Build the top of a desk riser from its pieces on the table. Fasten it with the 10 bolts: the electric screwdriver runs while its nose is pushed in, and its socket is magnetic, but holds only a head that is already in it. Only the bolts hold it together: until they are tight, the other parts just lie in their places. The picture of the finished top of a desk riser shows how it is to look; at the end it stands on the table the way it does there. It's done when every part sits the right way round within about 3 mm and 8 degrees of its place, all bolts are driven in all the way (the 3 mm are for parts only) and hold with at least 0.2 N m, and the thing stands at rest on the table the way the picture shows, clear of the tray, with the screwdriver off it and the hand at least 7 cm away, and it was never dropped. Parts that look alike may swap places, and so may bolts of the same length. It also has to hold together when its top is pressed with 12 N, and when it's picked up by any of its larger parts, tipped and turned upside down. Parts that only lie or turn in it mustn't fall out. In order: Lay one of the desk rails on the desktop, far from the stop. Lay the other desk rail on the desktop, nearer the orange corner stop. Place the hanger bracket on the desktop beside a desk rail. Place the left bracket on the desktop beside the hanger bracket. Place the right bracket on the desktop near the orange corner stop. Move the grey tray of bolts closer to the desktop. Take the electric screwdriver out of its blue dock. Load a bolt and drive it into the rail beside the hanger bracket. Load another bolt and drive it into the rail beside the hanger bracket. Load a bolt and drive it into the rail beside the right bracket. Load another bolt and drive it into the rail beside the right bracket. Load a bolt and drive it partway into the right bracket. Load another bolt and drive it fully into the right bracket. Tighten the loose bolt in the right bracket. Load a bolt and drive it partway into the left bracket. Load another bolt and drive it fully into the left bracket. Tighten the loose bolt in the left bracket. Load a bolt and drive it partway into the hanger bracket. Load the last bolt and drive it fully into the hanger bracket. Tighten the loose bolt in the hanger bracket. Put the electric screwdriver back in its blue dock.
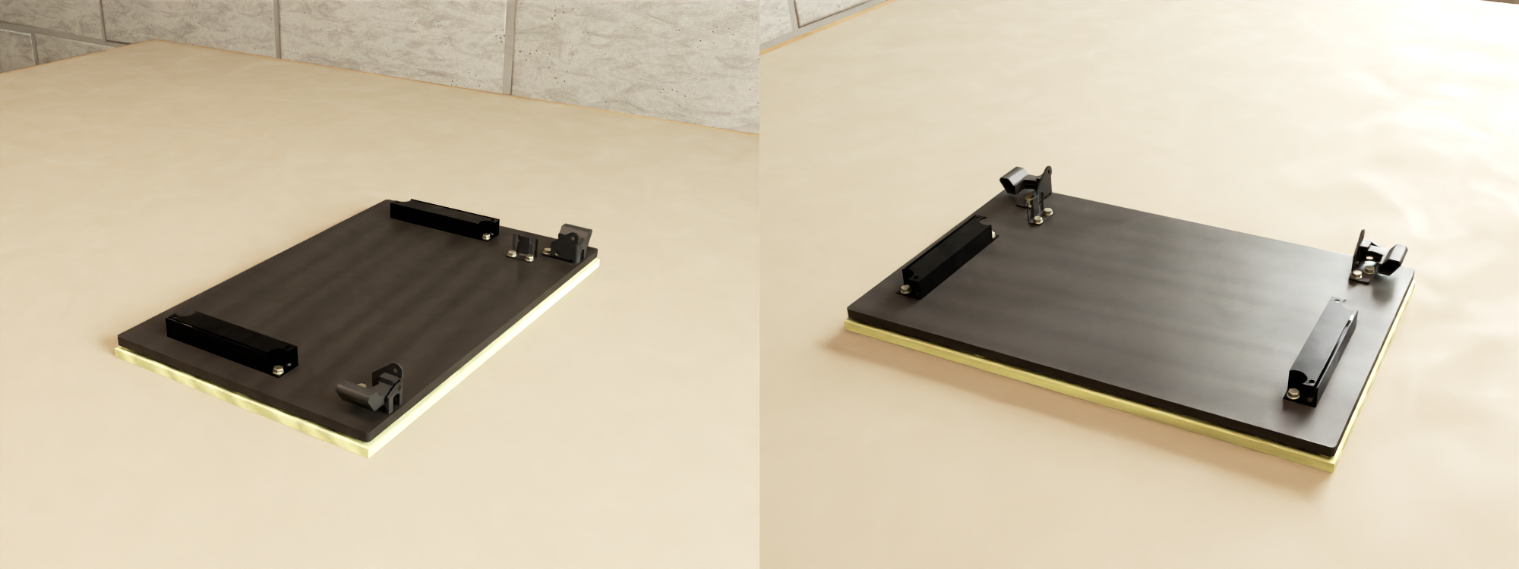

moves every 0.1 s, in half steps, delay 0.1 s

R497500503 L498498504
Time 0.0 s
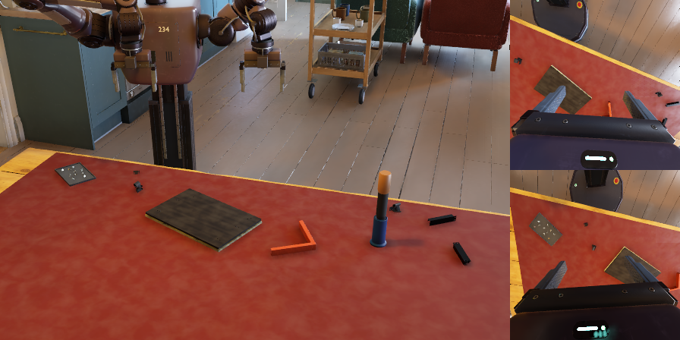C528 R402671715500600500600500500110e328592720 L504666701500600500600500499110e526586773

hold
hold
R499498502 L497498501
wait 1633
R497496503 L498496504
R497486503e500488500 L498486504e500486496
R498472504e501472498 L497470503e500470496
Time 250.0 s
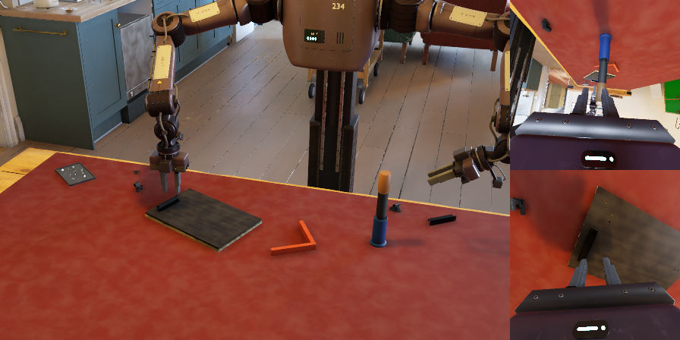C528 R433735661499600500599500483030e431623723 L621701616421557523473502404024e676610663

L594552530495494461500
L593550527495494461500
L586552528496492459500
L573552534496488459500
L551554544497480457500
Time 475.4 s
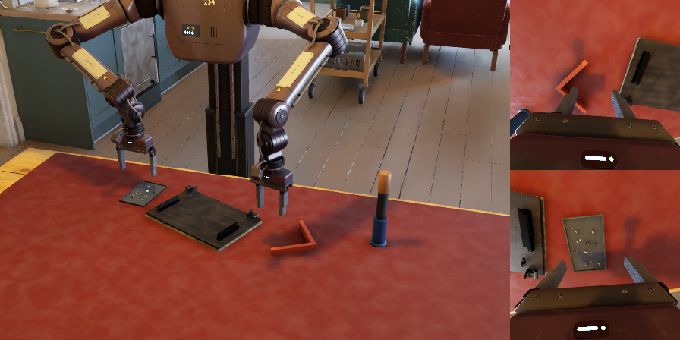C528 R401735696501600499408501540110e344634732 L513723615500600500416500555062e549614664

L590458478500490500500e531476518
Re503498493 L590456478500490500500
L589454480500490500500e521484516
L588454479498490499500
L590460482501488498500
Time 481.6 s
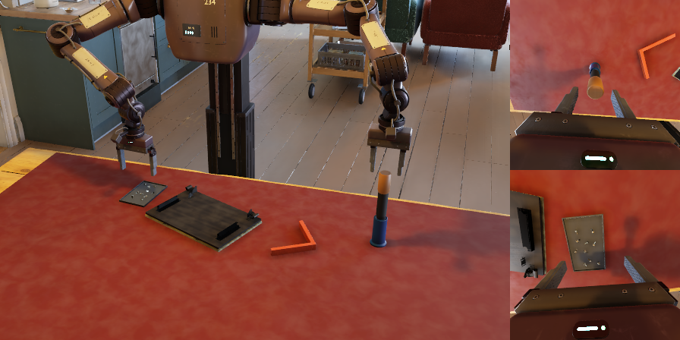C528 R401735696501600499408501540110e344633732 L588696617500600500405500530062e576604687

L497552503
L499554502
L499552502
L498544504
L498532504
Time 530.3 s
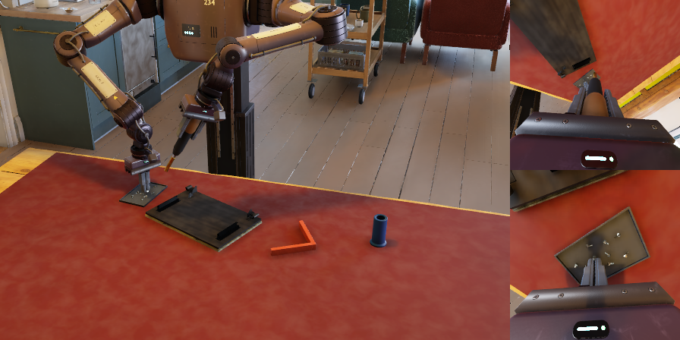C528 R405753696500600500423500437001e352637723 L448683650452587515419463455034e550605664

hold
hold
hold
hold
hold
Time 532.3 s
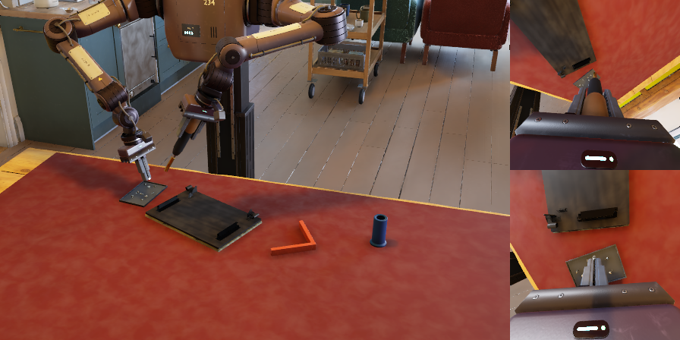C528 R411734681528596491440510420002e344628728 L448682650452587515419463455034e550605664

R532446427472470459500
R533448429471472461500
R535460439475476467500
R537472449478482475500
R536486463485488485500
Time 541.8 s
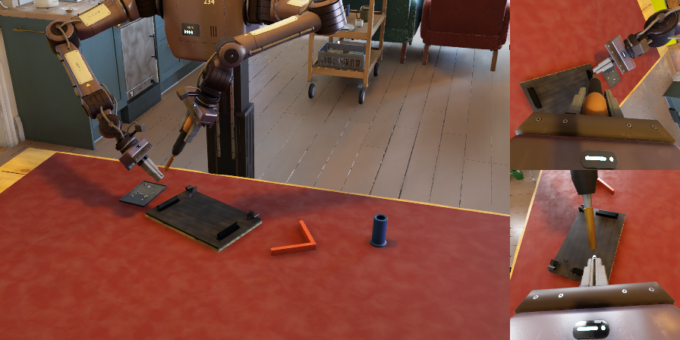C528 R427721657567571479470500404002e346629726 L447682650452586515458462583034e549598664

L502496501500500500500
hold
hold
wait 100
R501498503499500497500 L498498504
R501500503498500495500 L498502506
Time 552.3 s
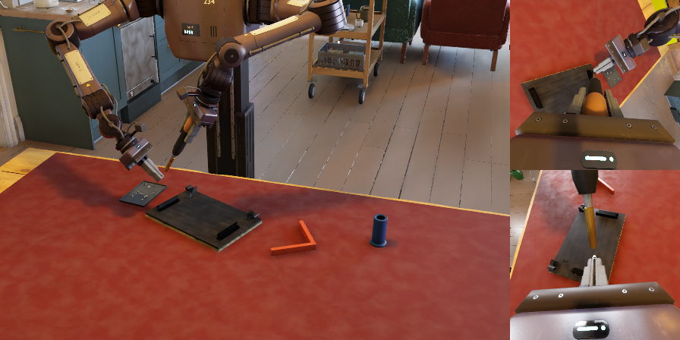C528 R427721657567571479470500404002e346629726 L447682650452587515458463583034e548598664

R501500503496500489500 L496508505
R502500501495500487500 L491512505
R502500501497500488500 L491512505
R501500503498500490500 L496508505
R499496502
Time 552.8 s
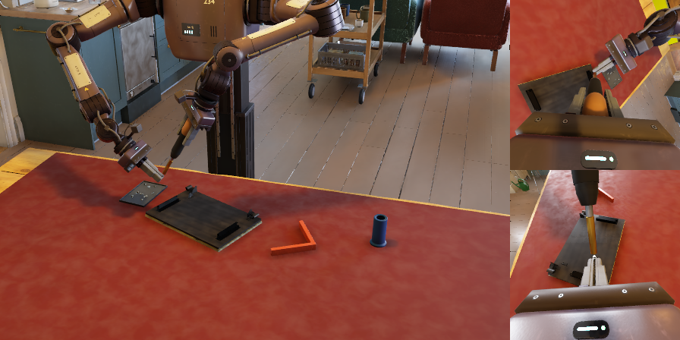C528 R427721656573564477471500404002e346632728 L446685650452587515458463583034e547599663

R501496503 L501498503
R503498503498500499500
hold
hold
hold
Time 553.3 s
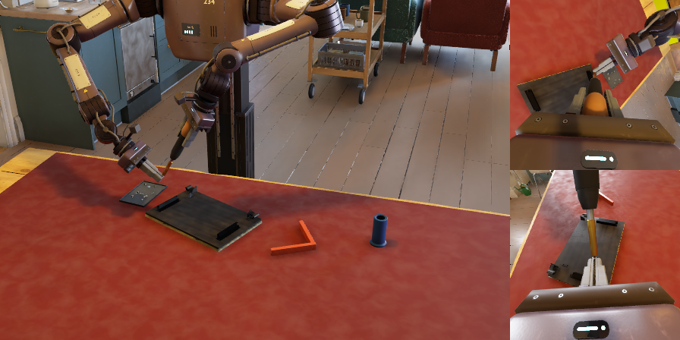C528 R427721657575562476470500405002e346632729 L445686650452587515458463583034e546599662

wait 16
L500498504
L498500504
L498500504
L498500504
L498500504
L499500502502496501500
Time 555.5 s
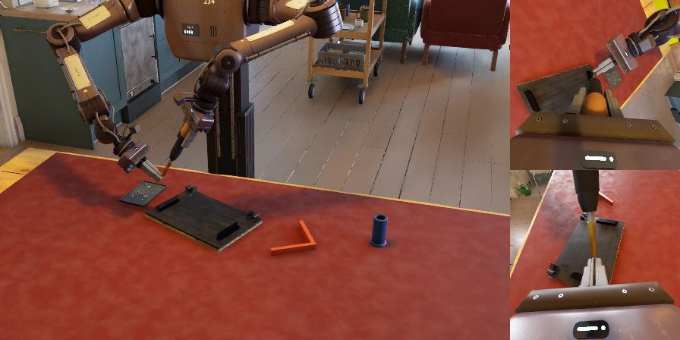C528 R427721657575562477470500405002e346632729 L445687651452587515458463583034e546600662

R502496501 L501500503507488499500
L501500503512478497500
L501500503515470496500
L500500504518466495500
L500500504520464494500
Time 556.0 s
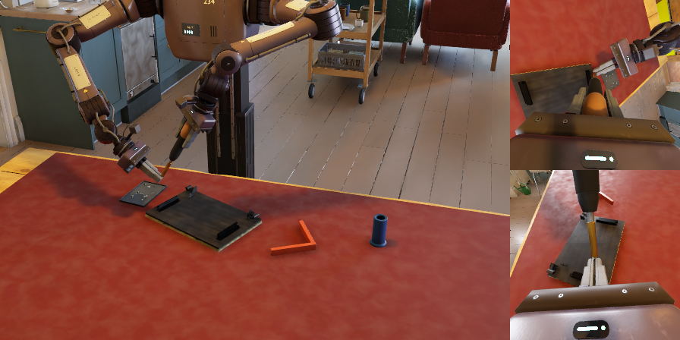C528 R427721657574563477470500405002e346632729 L445687651452587514445458572034e546601662

L500500504520464494500
L500500504520464494500
L501498503519464495500
L501500503519464495500e494504498
Re501500492 L498498504520466494500
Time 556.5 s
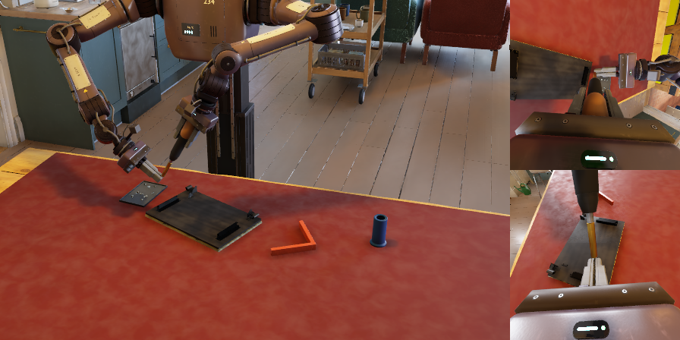C528 R427721656575562477470500404002e346632729 L445687651452587514423451540034e547604662

L498500504520466494500e493506497
L500500504519464495500
L499494502519464495500
L500496504520464494500
L500498504520464494500
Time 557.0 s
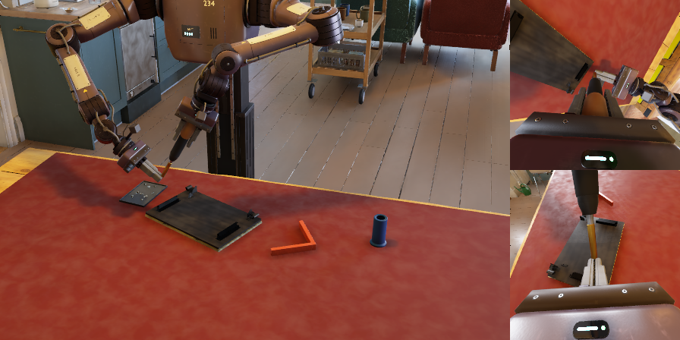C528 R427721656575562477470500404002e345633729 L445687651453587514412452501034e547605663

L501498503519466495500
L501498503519466495500
L501498503517470496500
L501498503512484498500
L500498504503498499500
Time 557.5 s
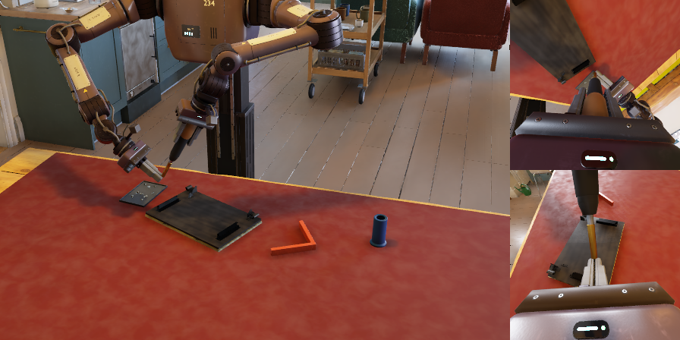C528 R427721656575562477470500404002e345633729 L445687651453587514415460465034e547608663

L498498504495508502500
L500498504494514504500
hold
hold
hold
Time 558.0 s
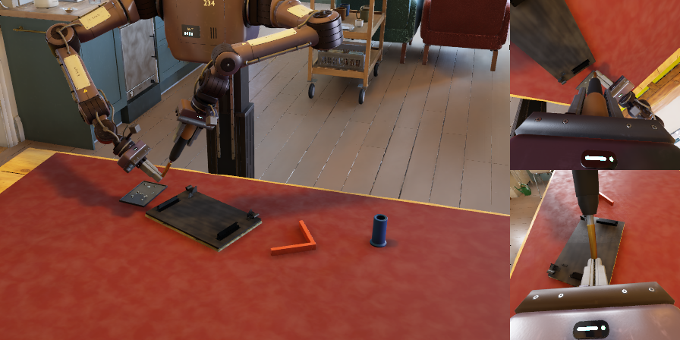C528 R427721657575562477470500404002e345633729 L445687651453587514414458469034e547608663

hold
hold
hold
hold
hold
hold
hold
hold
hold
hold
hold
hold
L501496503
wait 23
R501500503500500500514 L500498504
hold
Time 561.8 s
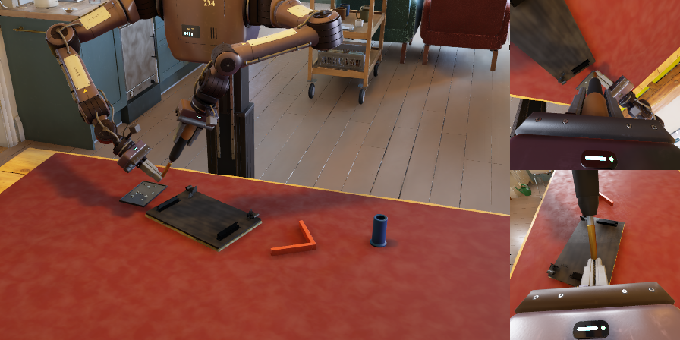C528 R427721656575562477470500404002e345633729 L445687651453587514414458469034e547608663

hold
hold
hold
L500496500
hold
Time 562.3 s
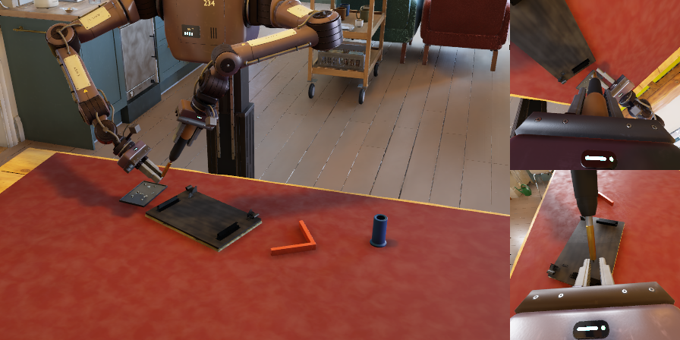C528 R427721656575562477470500404016e345633729 L445688651452587515414458469034e547608663

hold
hold
hold
hold
hold
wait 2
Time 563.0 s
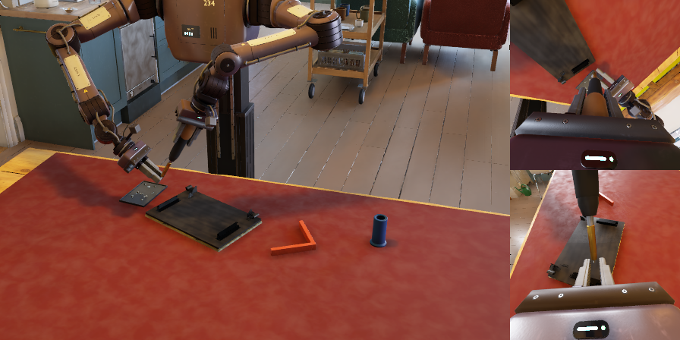C528 R427721657575562477470500404016e345633729 L445688651452587515414458469034e547608662

hold
hold
hold
hold
hold
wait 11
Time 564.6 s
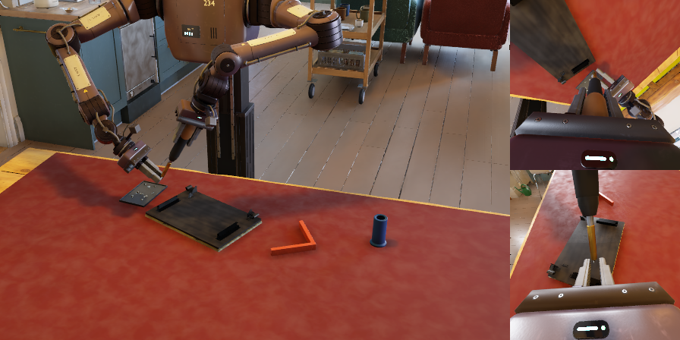C528 R427721657575562477470500404016e345633729 L445688651452587515414458469034e547608662

hold
hold
hold
hold
hold
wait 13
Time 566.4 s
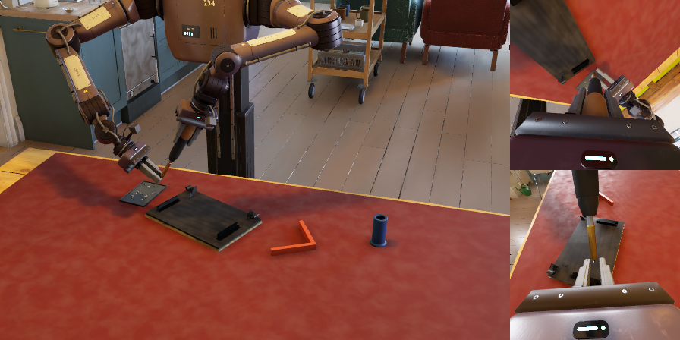C528 R427721657575562477470500404016e345633729 L445688651452587515414458469034e547608662

hold
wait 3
R497496503 L504492502498500499500
R492492503500500500484 L507486503498502499500
R493494501501496503500 L507484509495506496500
R502502496501492507500 L503490519491512490500e478478490
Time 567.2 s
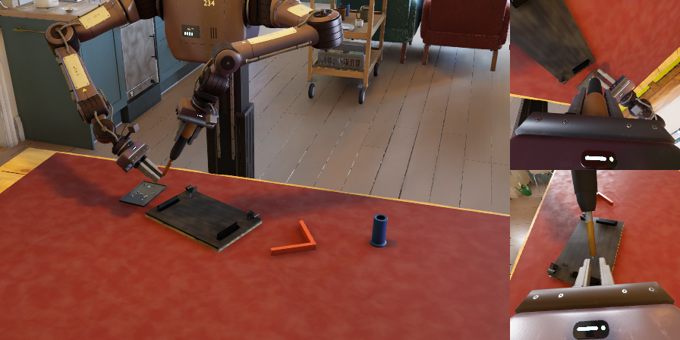C528 R426720657575562477471500404016e345632729 L445686651453587515414459471034e548607663

R519518486502488512500 L494504534484522482500
R534534476501484513500 L486518548478532475500
R549548467502478516500 L476532560477540468500
R554556465503478519500 L470540565478544466500
R550556469502480516500 L472544560481542468500
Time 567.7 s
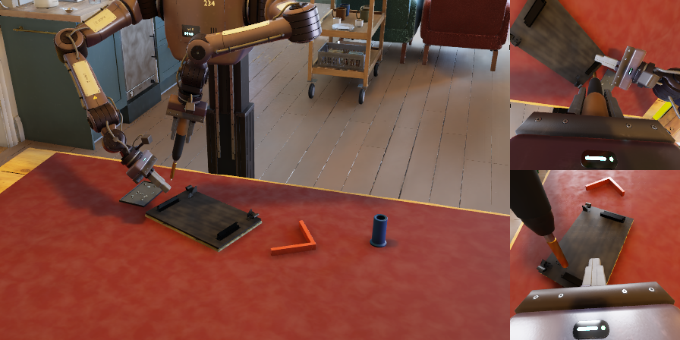C528 R434729650570571490486499401000e355633716 L442691663478597508403478503034e531601657

R537552479502486512500 L478544551484536471500
R524544489499492506500 L484540541490526478500
R512538497500496504500 L490532528495516487500
R504532502 L494522513498508495500
R504526502 L500516504
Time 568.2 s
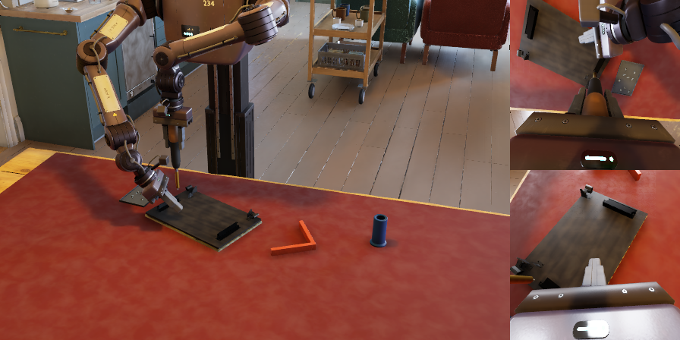C528 R441743645565576498496500400000e374639704 L436703673500600500404500530034e502602656

R502518501 L504508502
R502510501
R499508502
R500506504
R500504504
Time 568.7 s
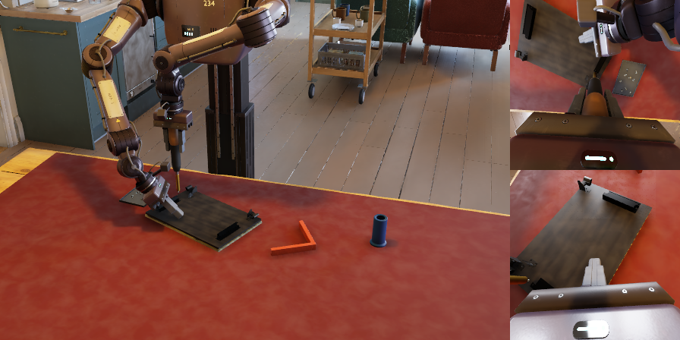C528 R442747645564576497496500400000e377642704 L437705673500600500405500530034e501604656

R501506503
R501506503
R501504503
hold
R501506503
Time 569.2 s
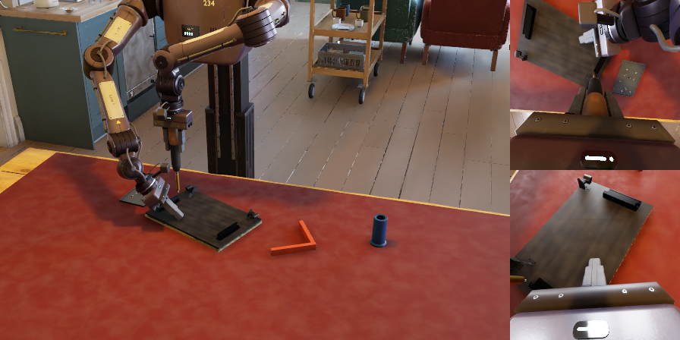C528 R442748645565576497496500400000e378643704 L436705673500600500405500530034e501604656

R501508503
hold
R501510503499500502500
hold
hold
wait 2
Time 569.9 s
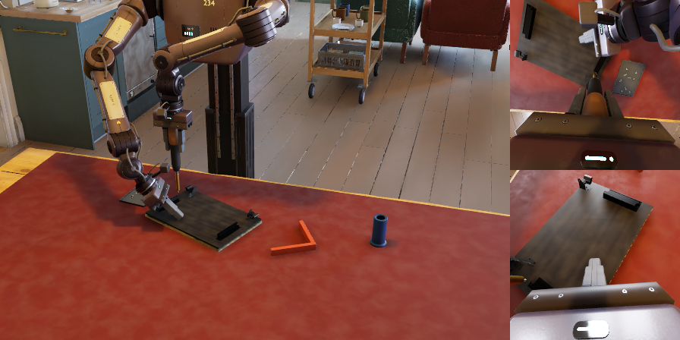C528 R442748645565576497496500400000e379643704 L436705673500600500405500530034e501604656

hold
hold
hold
hold
hold
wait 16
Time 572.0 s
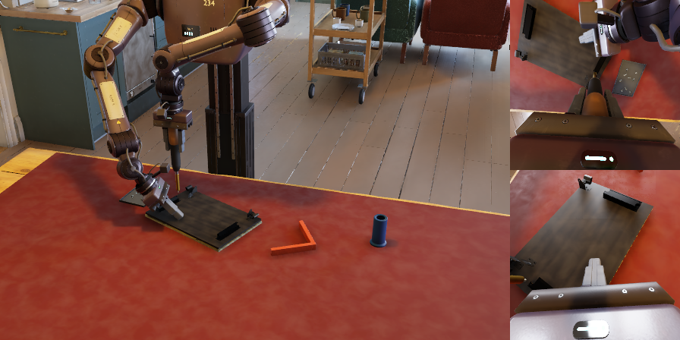C528 R442748645565576497496500400000e379643704 L436705673500600500405500530034e501604656

hold
hold
hold
hold
hold
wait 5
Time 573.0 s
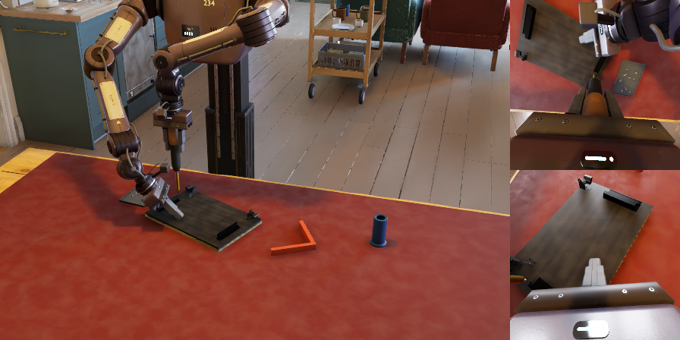C528 R442748645565576497496500400000e379643704 L436705673500600500405500530034e501604656

hold
hold
hold
hold
hold
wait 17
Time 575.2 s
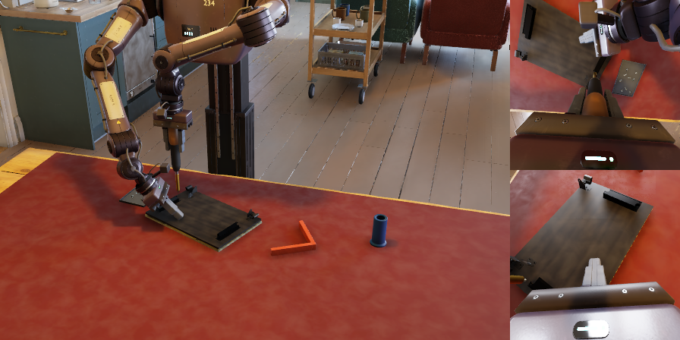C528 R442748645565576497496500400000e379643704 L436705673500600500405500530034e501604656

hold
hold
hold
hold
hold
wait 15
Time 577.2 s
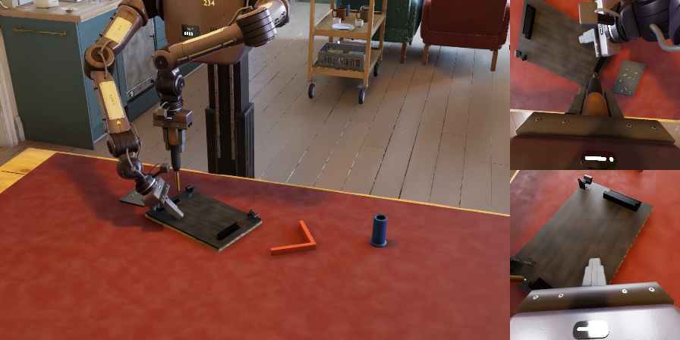C528 R442748645565576497496500400000e379643704 L436705673500600500405500530034e501604656

hold
hold
hold
hold
hold
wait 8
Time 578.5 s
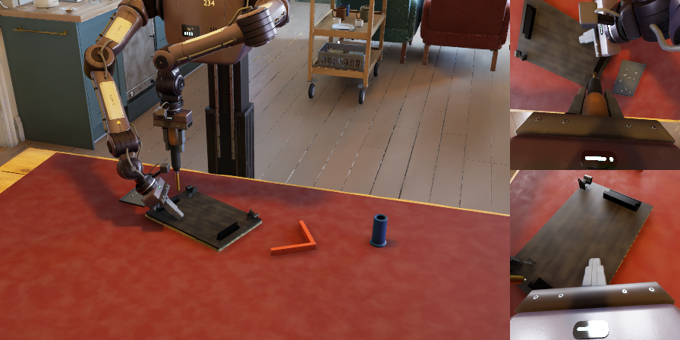C528 R442748645565576497496500400000e379643704 L436705673500600500405500530034e501604656

hold
hold
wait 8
L503502499
L503508499
L503516499
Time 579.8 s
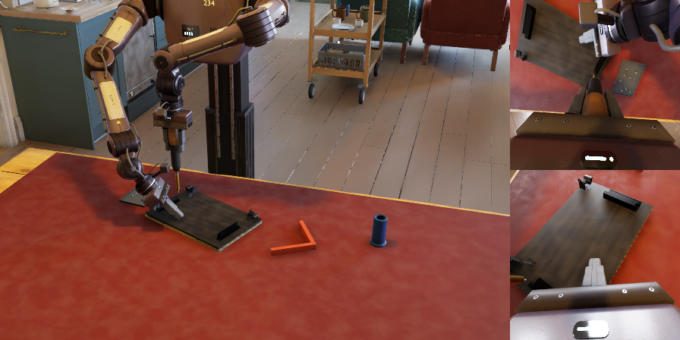C528 R442748645565576497496500400000e379643704 L436705673500600500405500530034e501604656

L504522502
L504522502
L502516501
L500508500
L502504501
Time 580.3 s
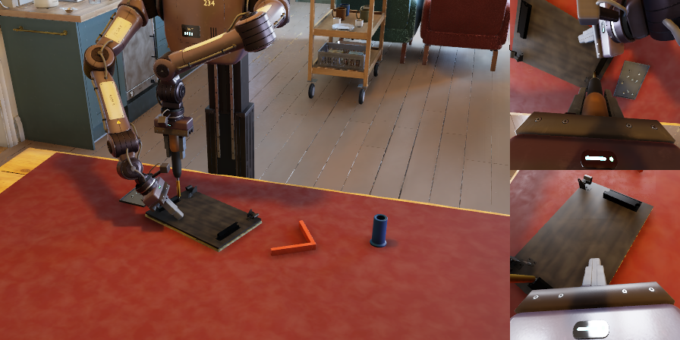C528 R442748645565576497496500400000e379643704 L437711673500600500405500530034e500607656

hold
L502500501
hold
L499500502
hold
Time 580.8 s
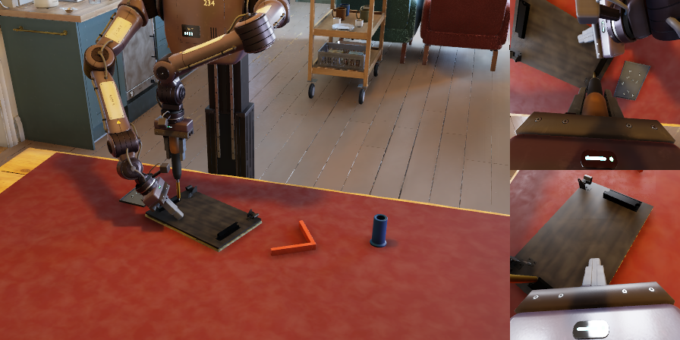C528 R442748645565576497496500400000e379643704 L437712673500600500405500530034e500608656

L500498500
L500496500
L498498499
hold
L500500500
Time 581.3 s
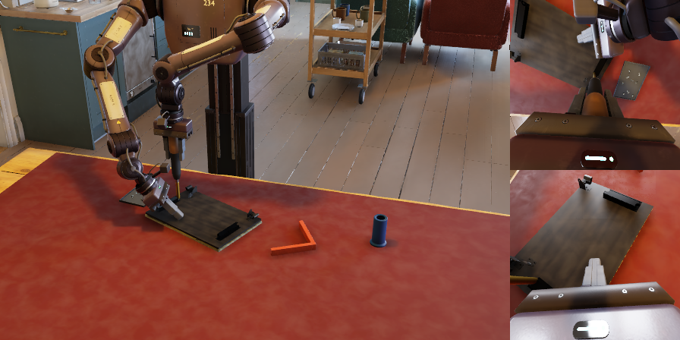C528 R442748645565576497496500400000e379643704 L436712673500600500405500530034e499608657

hold
L502500501
L502500501
L502500501
hold
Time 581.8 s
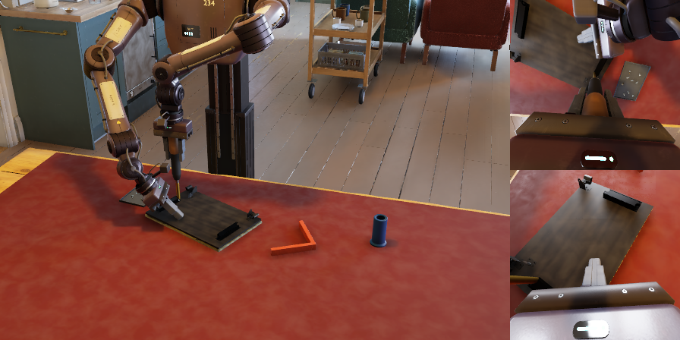C528 R442748645565576497496500400000e379643704 L436712673500600500405500530034e499608657

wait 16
L502498501
L502500501e497496501
hold
L502502501
L501504503
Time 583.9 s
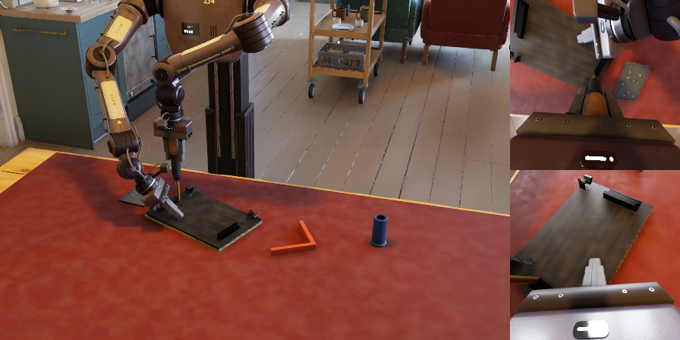C528 R442748645565576498496500400000e380643704 L436713673500600500405500530034e498608657

hold
L499502502
L502504501
L502504501
hold
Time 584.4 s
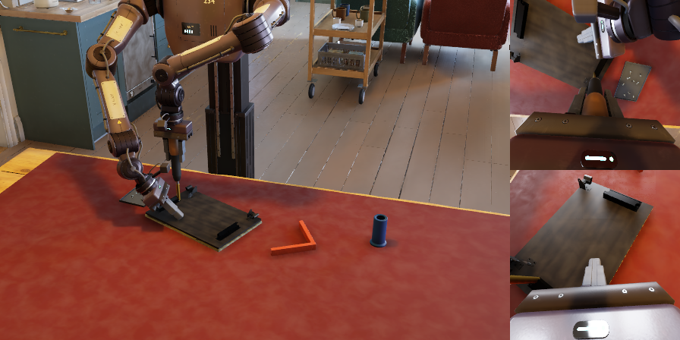C528 R442748645565576497496500400000e380643704 L436713673501600499405501530034e498608657

hold
L502504501
hold
hold
L501504503
L501506503
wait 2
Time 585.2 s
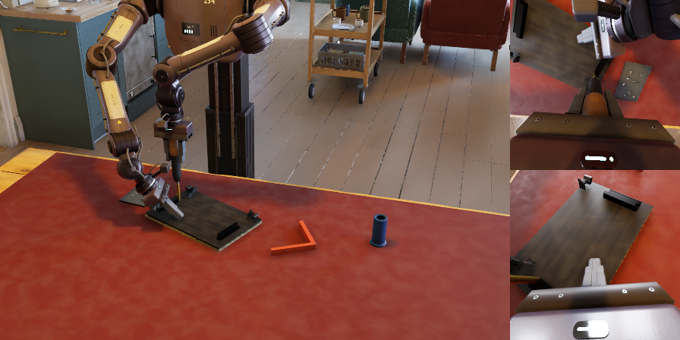C528 R442748645565576497496500400000e380643704 L436714673500600499405501530034e498609657

L502506501
hold
hold
L502506501
hold
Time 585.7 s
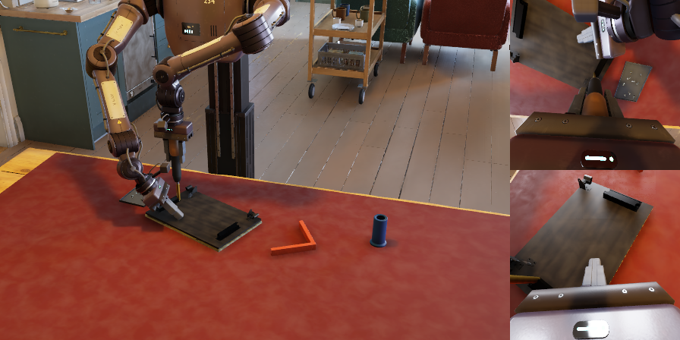C528 R442748645565576497496500400000e380643704 L436714673500600499405501530034e498609657

hold
L501506503
L501508503
hold
hold
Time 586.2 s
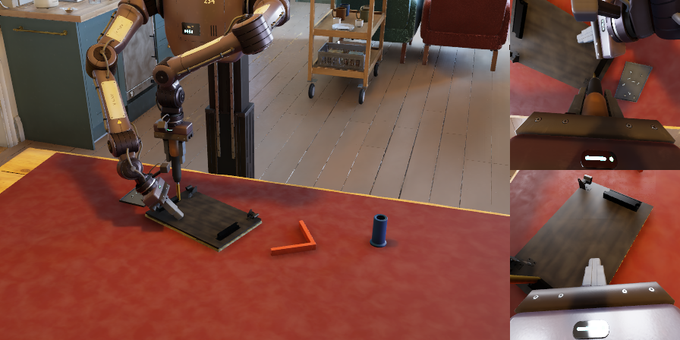C528 R442748645565576497496500400000e380643704 L436714673500600499405501530034e498609657

L502506501
hold
L502508501
hold
hold
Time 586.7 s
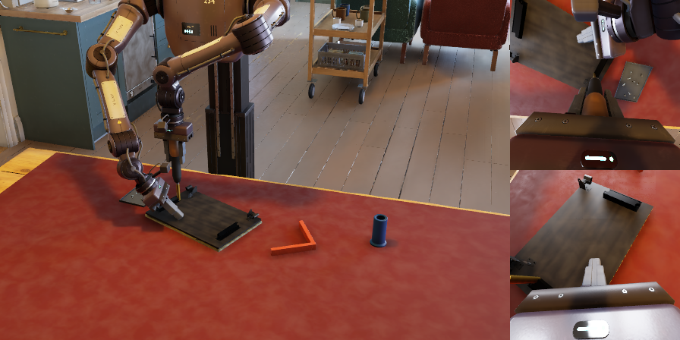C528 R442748645565576497496500400000e380643704 L436715673500600499405501530034e498609657

L502508501
hold
hold
hold
hold
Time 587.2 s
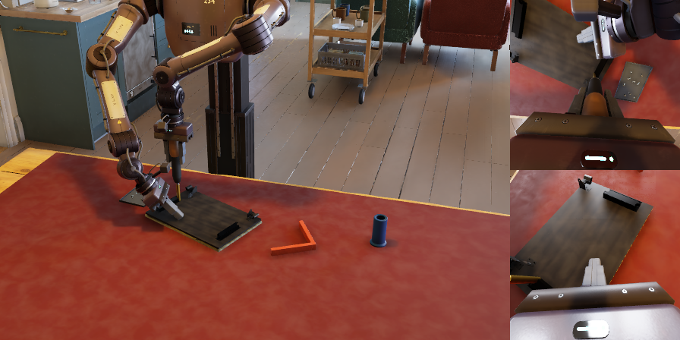C528 R442748645565576497496500400000e380643704 L436715673500600499405501530034e498609657

hold
hold
hold
hold
hold
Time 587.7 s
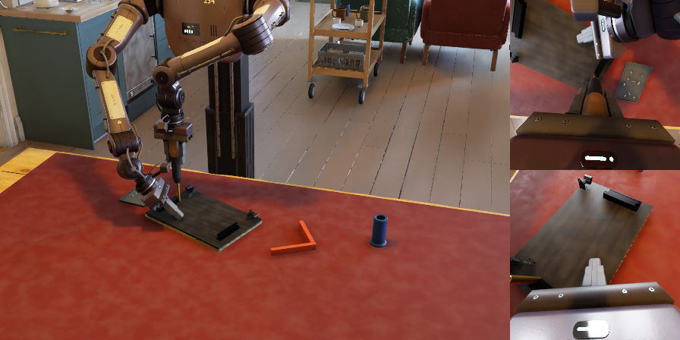C528 R442748645565576497496500400000e380643704 L436715673500600499405501530034e498609657

hold
hold
hold
hold
hold
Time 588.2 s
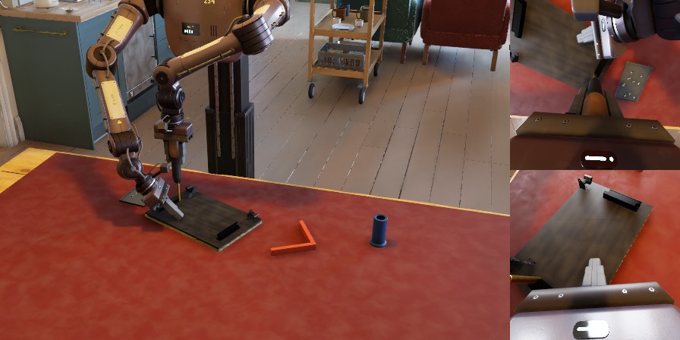C528 R442748645565576497496500400000e380643704 L436715673500600499404500529034e498609657

hold
hold
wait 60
L502504501
L502502501
L502496501
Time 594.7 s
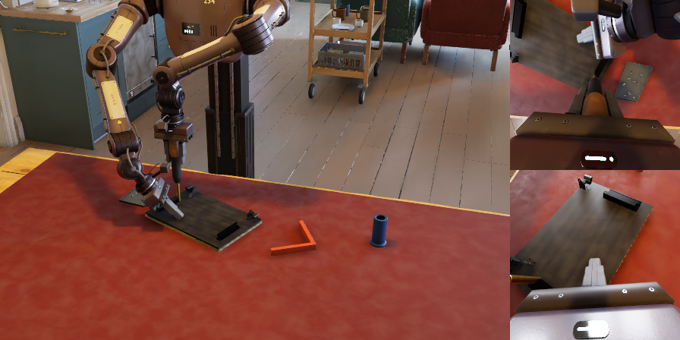C528 R442748645565576497496500400000e380643704 L436715673500600499405500530034e498609657

L502490501
L502478501
L502464501
L508454497
L519452491501500503500
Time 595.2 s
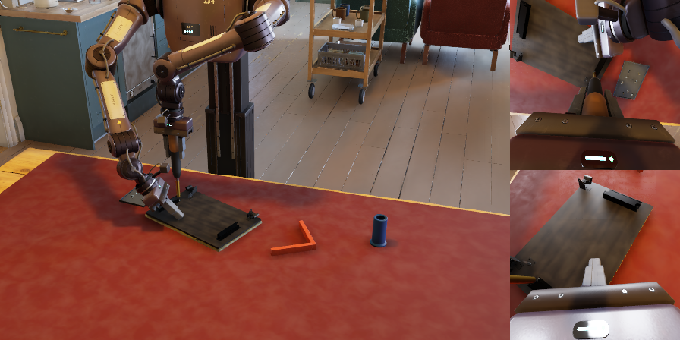C528 R442748645565576497496500400000e380643704 L437709673500600500405500530034e499607656

R500508504 L537456481501500507500
R500504504 L556464472502500510500
R501494503 L572470464504500511500
R500480504 L583476460505500513500e619482512
R495464511498496506500 L582474457504504517500
